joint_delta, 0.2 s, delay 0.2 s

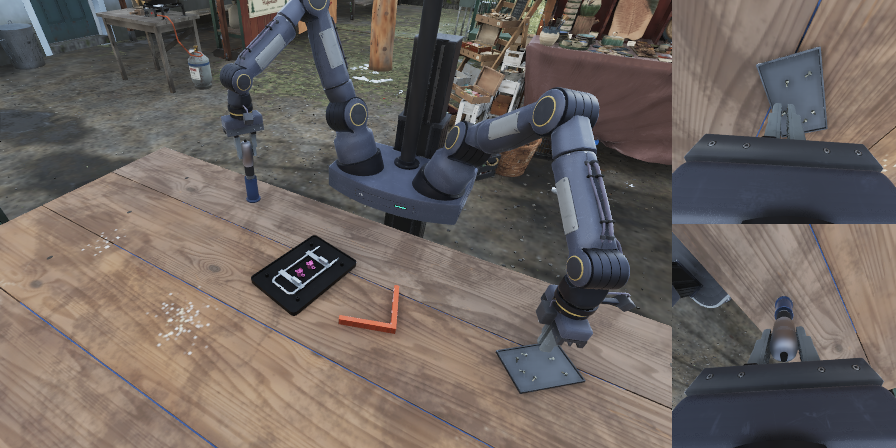R joints 21 4 -6 110 -21 59 -77, 338 -404 934, 0 0 -100, 86 -51 0, 34. L joints 27 43 -9 68 -12 59 -98, 502 504 814, -1 0 -100, 94 33 -1, 7. Torso joints 453. Base. Camera 1104 316 1474, -69 -36 -63, -48 88 2

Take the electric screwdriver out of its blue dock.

R500500500500501502500466 L530532501481507476490501 B500500500
